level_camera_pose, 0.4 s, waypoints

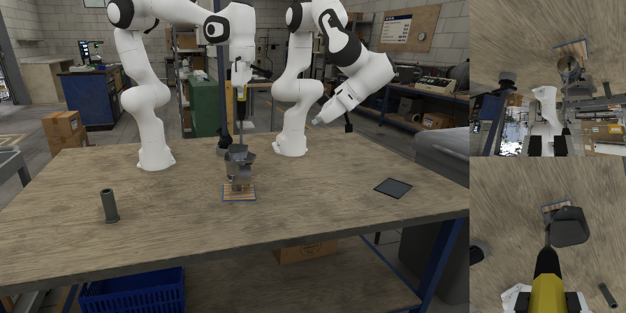R 26 174 971, 0 100 0, -22 1 -98, 30. L 291 263 926, -66 71 26, -37 0 -93, 11. Camera 1325, 0 40 92, 100 1 0
R506543493500600500478501402030 L573566481434571526463500407011

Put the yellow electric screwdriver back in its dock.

R506538493500600500478500402000 L573566482
